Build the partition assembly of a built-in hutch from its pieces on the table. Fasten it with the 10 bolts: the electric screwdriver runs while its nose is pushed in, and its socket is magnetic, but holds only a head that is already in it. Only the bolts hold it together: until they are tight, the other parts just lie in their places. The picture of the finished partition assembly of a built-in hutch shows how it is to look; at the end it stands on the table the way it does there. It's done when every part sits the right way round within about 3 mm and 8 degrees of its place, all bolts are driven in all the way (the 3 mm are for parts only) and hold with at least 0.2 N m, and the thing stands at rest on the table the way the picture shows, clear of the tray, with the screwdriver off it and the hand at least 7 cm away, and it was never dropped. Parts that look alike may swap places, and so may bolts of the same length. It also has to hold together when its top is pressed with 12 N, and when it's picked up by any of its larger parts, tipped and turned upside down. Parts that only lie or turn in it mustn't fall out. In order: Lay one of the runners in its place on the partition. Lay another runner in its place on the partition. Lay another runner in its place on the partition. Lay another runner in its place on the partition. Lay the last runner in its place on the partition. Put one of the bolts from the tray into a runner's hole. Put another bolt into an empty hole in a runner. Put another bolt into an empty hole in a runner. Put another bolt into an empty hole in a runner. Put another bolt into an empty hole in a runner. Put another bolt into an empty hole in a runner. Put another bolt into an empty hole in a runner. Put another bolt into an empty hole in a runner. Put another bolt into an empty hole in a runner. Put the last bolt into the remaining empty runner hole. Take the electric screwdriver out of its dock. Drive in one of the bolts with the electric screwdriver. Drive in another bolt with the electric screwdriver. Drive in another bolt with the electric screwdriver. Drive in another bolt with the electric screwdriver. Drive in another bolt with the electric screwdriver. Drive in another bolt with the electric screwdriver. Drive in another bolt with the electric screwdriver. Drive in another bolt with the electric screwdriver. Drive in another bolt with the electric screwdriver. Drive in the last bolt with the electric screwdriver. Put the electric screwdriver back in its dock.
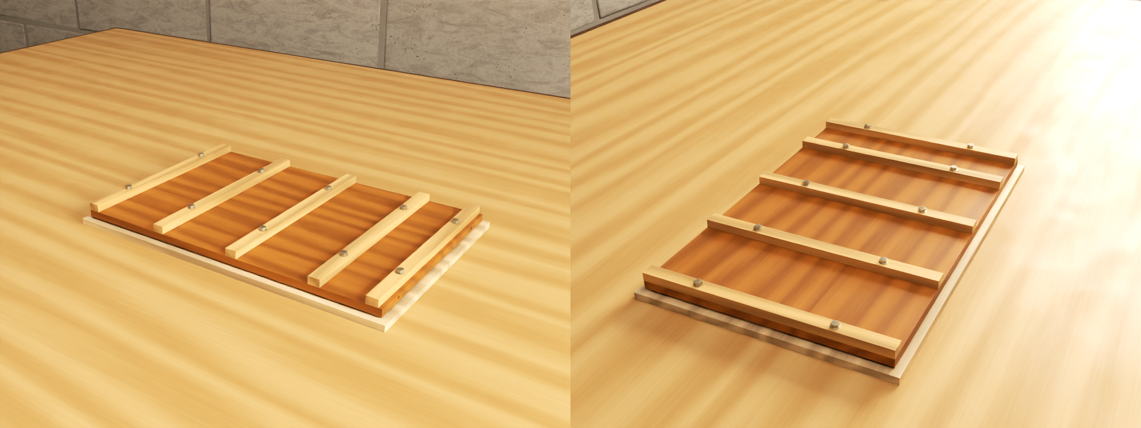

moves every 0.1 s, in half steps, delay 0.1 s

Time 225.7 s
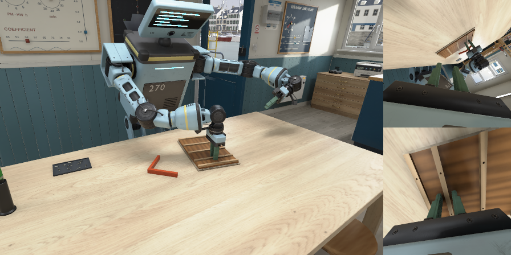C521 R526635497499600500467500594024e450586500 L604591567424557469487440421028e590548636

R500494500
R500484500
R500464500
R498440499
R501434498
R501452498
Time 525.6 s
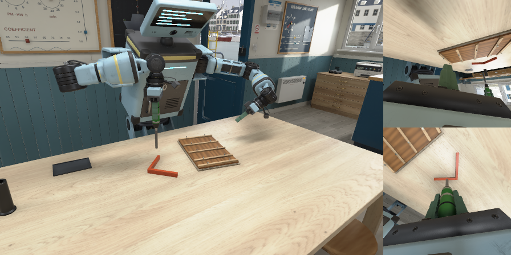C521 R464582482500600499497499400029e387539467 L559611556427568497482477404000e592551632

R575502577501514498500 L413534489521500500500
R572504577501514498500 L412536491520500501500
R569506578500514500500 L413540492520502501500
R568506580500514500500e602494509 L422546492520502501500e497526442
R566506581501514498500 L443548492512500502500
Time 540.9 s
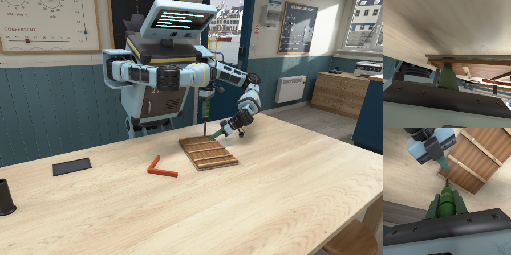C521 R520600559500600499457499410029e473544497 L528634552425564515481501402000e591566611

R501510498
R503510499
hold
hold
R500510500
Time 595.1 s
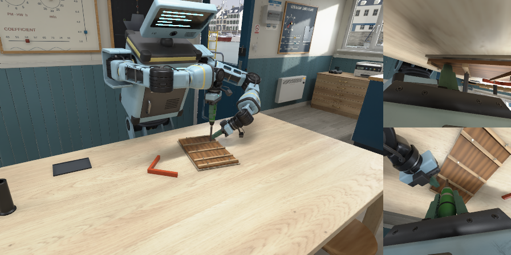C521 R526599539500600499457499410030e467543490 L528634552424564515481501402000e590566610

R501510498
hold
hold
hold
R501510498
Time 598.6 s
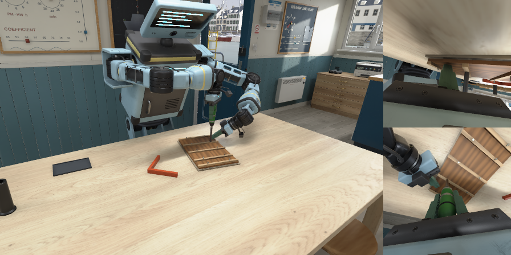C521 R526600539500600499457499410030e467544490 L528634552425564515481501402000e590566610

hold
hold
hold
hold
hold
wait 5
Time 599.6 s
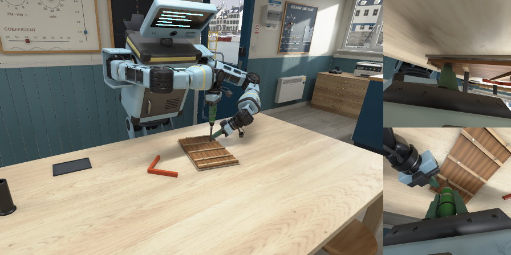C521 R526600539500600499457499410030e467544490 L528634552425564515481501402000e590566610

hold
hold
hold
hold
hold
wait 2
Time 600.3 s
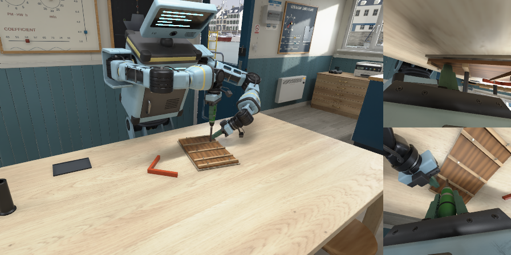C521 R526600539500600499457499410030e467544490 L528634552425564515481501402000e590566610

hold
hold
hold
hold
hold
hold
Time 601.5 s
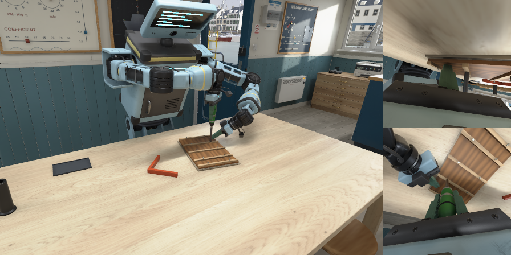C521 R526600539500600499457499410030e467544490 L528634552425564515481501402000e590566610

hold
hold
hold
hold
hold
hold
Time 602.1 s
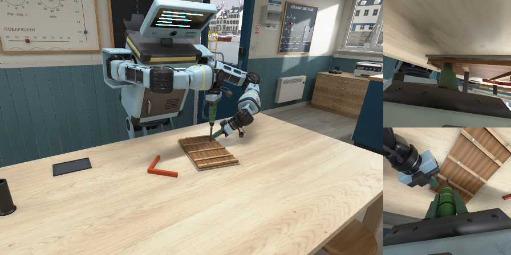C521 R526600539500600499457499410030e467544490 L528634552425564515481501402000e590566610

hold
hold
hold
hold
hold
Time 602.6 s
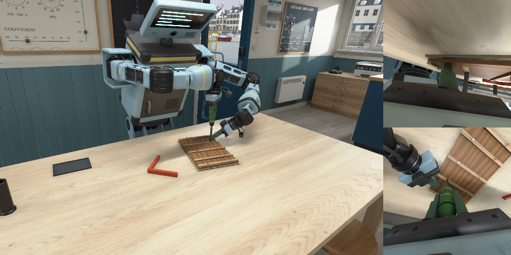C521 R526600539500600499457499410030e467544490 L528634552425564515481501402000e590566610

hold
hold
hold
hold
hold
hold
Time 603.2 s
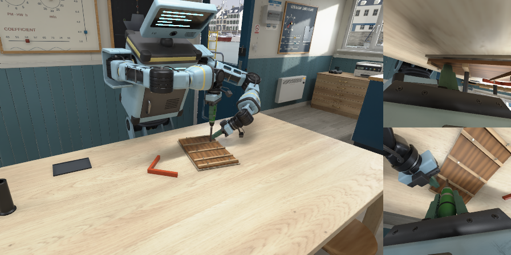C521 R526600539500600499457499410030e467544490 L528634552425564515481501402000e590566610

hold
hold
hold
hold
hold
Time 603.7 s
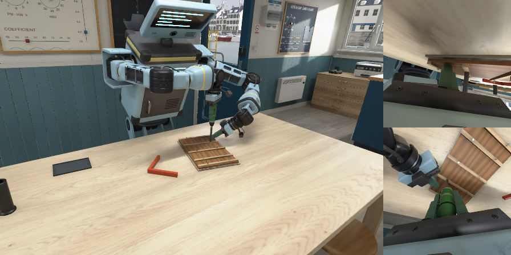C521 R526600539500600499457499410030e467544490 L528634552425564515481501402000e590566610

hold
hold
hold
hold
hold
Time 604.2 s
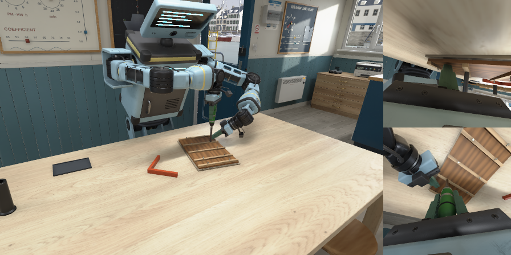C521 R526600539500600499457499410030e467544490 L528634552425564515481501402000e590566610

hold
R501508498
R500502500
R501490498
R502478496
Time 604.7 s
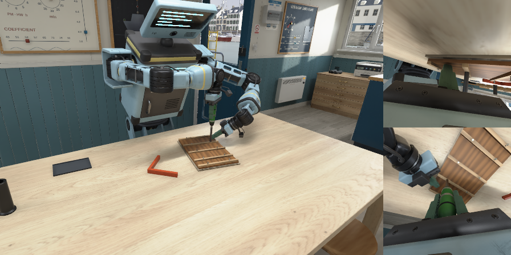C521 R526599539500600499456499410030e467544490 L528634552424564515481501402000e590566610

R503472495
R503470490
R513482471
R523496449
R528504431
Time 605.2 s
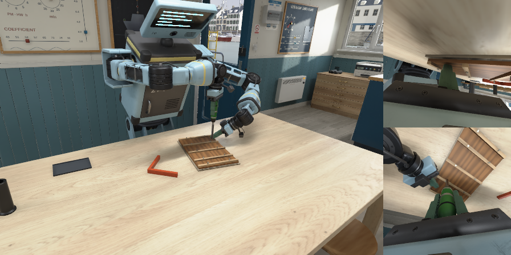C521 R528594536500600499457499410030e466541490 L528634552425564515481501402000e590565610

R528508427
R523510440
R516510461
R508506481
hold
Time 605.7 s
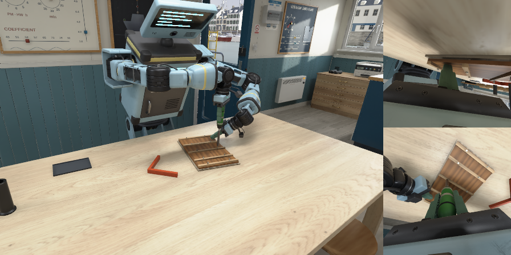C521 R534596520499600500456499410030e464542488 L528634552424564515481501402000e590565610

R500500500
hold
hold
hold
hold
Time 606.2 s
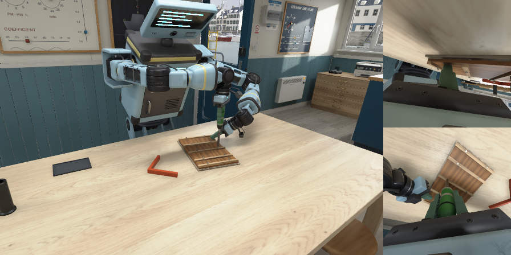C521 R534596520500600499456499410030e464542487 L528634552424564515481501402000e590565610

hold
hold
hold
hold
hold
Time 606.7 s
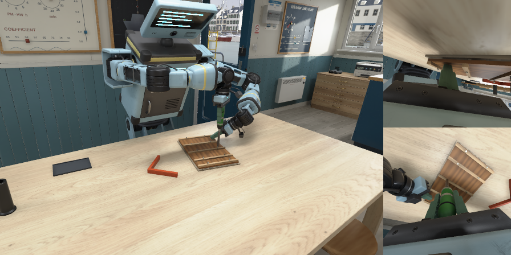C521 R534596520500600499456499410030e464542487 L528634552424564515481501402000e590566610

hold
hold
hold
hold
hold
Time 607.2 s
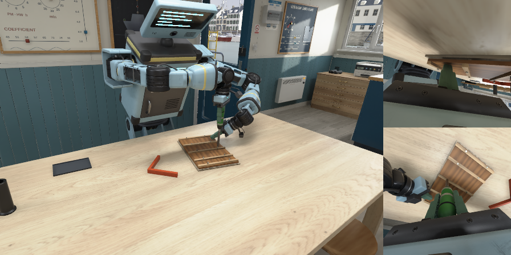C521 R534596520500600499456499410030e464542487 L528634552424564515481501402000e590566610

hold
hold
hold
hold
hold
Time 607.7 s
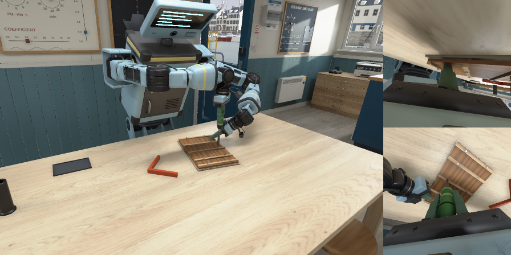C521 R534596520500600499456499410030e464542487 L528634552424564515481501402000e590566610

hold
hold
hold
hold
hold
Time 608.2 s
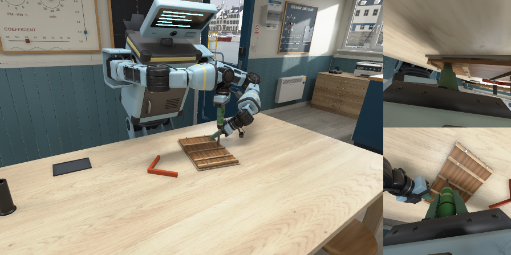C521 R534596520500600499456499410030e464542487 L528634552424564515481501402000e590566610

hold
hold
hold
hold
hold
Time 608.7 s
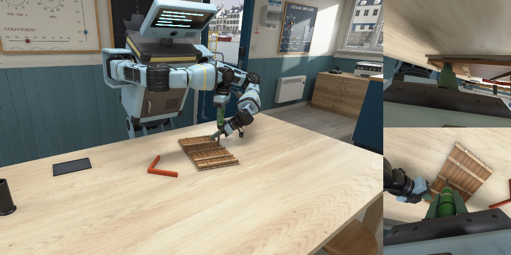C521 R534596520500600499456499410030e464542487 L528634552424564515481501402000e590566610

hold
R500500500
R497502501
R497504501
R498504499
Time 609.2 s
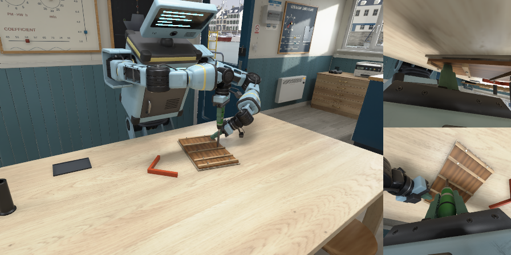C521 R534596520500600499457499410030e464542487 L528634552424564515481501402000e590566610

R500504500
R500504500
hold
R503502499
hold
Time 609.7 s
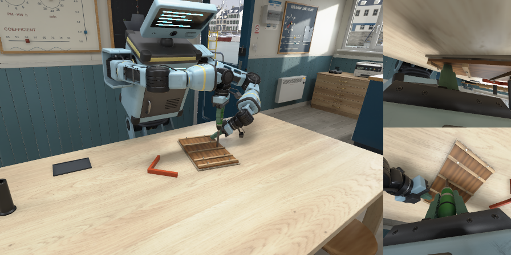C521 R533597520499600500456499410030e464543487 L528634552424564515481501402000e590565610

R503502504
hold
R499502502
R496502500
R496502498
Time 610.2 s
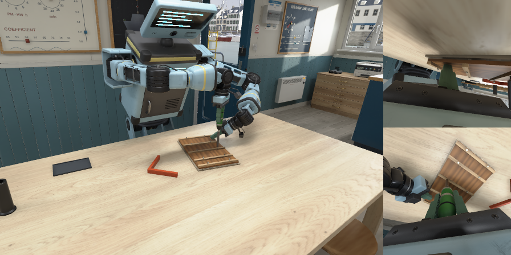C521 R533597520500600499457499410030e464542487 L528634552424564515481501402000e590566610

R497502496
R500500496
R502500496
R505500498
R507500499
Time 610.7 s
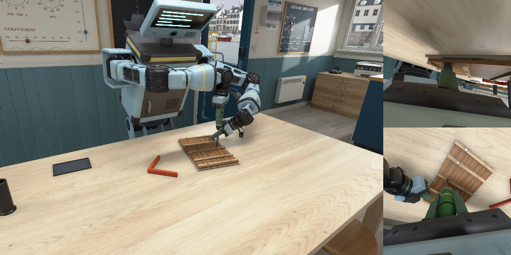C521 R533597520500600500456500410030e463543487 L528634552424564515481501402000e590566610

R506502501
hold
R501500503
R498498504
R497498501
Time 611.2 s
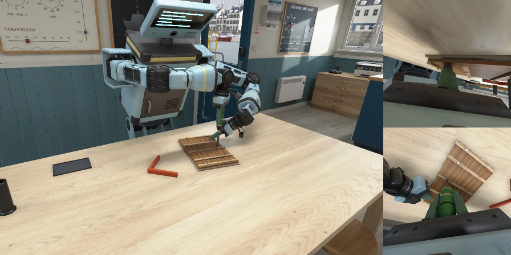C521 R534598520499600499457499410030e464543488 L528634552424564515481501402000e590566610

R498498499
R499498497
hold
R503498499
hold
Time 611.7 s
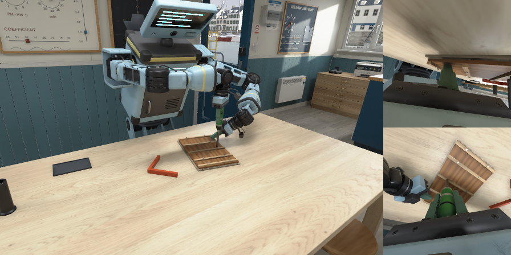C521 R533598520500600499456499410030e464543487 L528634552424564515481501402000e590566610

hold
hold
hold
hold
hold
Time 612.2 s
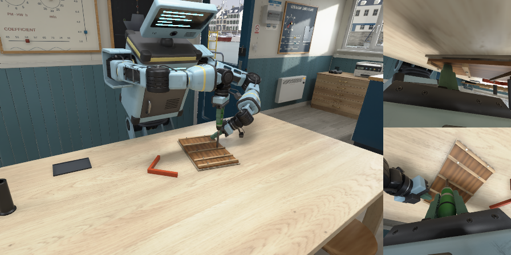C521 R533598520500600499457499410030e464543487 L528634552424564515481501402000e590566610

hold
hold
hold
hold
hold
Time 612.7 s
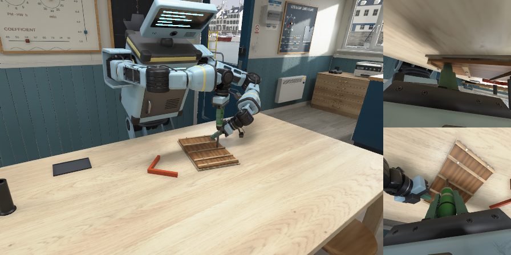C521 R533598520500600499457499410030e464543487 L528634552424564515481501402000e590566610

hold
hold
hold
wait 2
R500500500
R500504500
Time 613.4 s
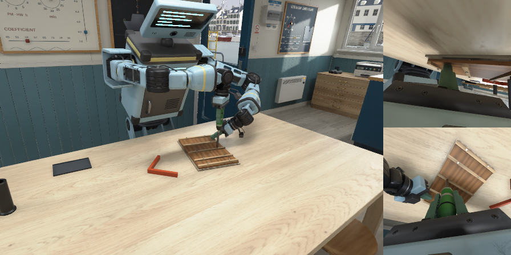C521 R533598520500600499456499410030e464543487 L528634552424564515481501402000e590566610

R500506500
hold
R503510499
R503512499
R500512500
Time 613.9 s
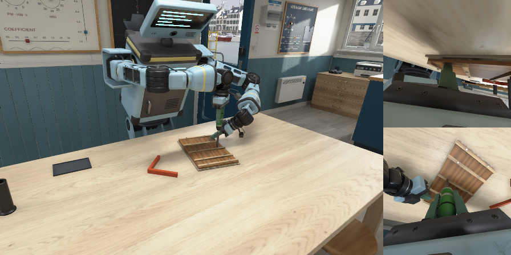C521 R533598520499600499456499410030e464543487 L528634552425564515481501402000e590565610

R500512500
hold
hold
hold
R501510498
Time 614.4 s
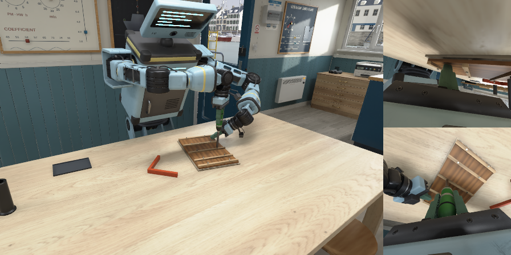C521 R533599520500600499456499410030e464543487 L528634552424564515481501402000e590566610

hold
R501512498
hold
hold
hold
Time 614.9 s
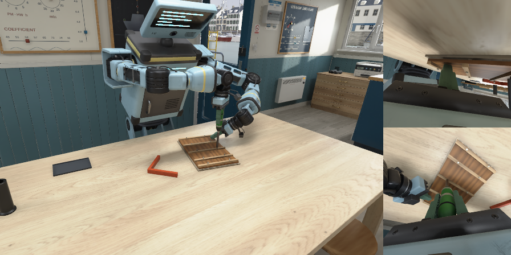C521 R533599520499600499457499410030e464544487 L528634552424564515481501402000e590566610

hold
hold
R500512500
hold
hold
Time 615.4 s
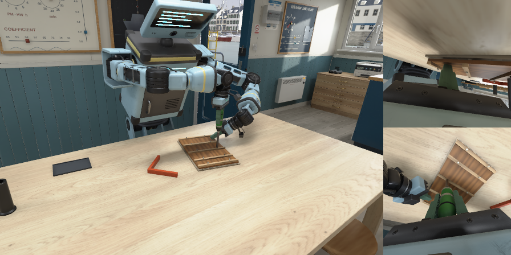C521 R533599520500600499457499410030e464544487 L528634552425564515481501402000e590566610

hold
hold
hold
hold
hold
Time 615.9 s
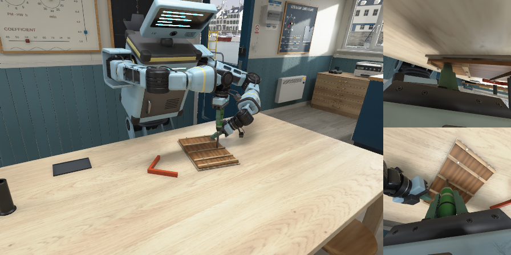C521 R533599520500600499457499410030e464544487 L528634552425564515481501402000e590566610

hold
hold
hold
hold
R501512498
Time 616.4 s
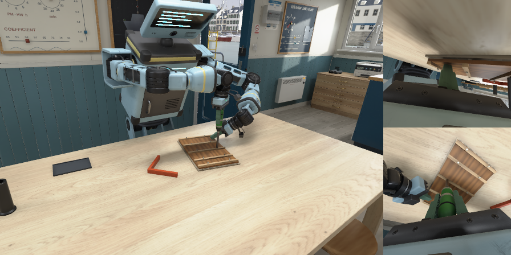C521 R533599520500600499457499410030e464544487 L528634552425564515481501402000e590566610

hold
hold
hold
R500512500
hold
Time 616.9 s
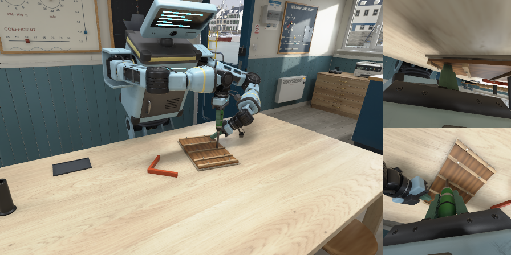C521 R533600520500600499457499410030e464544487 L528634552425564515481501402000e590566610

R501510498
R501510498
hold
R500512500
hold
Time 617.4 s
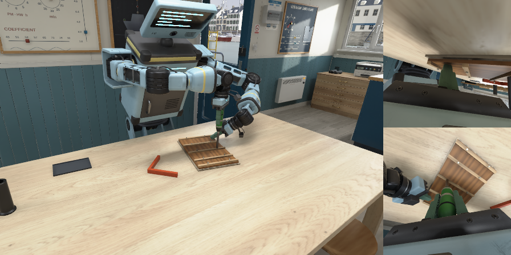C521 R533600520500600499457499410030e464544487 L528634552425564515481501402000e590566610

hold
hold
hold
R499510497
hold
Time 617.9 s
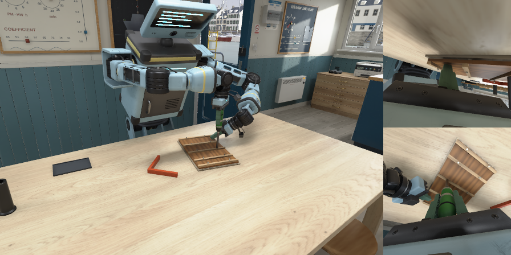C521 R533600520500600499457499410030e464544487 L528634552425564515481501402000e590566610

R501512498
hold
hold
hold
hold
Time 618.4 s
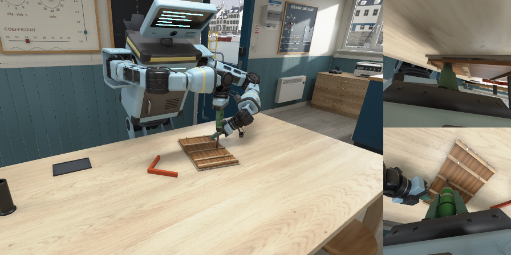C521 R533600520500600500457499410030e464544487 L528634552425564515481501402000e590566610

R501512498
hold
hold
hold
hold
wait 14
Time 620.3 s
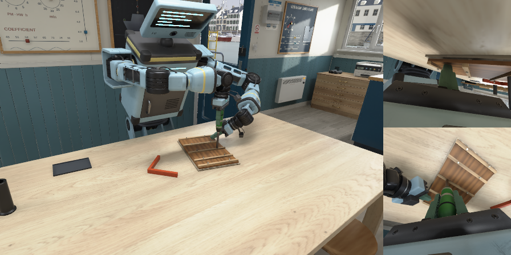C521 R533600520500600500457499410030e464544487 L528634552425564515481501402000e590566610

hold
hold
hold
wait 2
R501510498
R501506498
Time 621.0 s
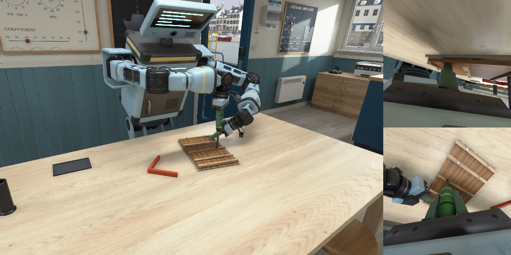C521 R533600520500600500457499410030e464544487 L528634552425564515481501402000e590566610

R501496498
R501484498
R501476498
R501466498
R490474497
